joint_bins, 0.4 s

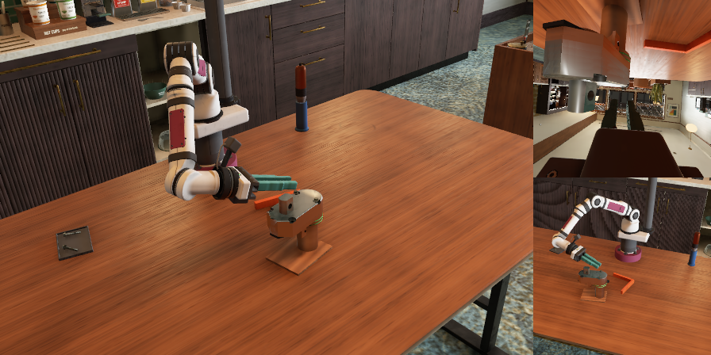R joints 35 58 77 21 115 2, 439 -55 170, 16 94 -31, -99 17 1, 14. Camera 1208 -676 737, -70 52 -49, 61 79 -5

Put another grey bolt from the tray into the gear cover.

130 122 131 126 129 124 31
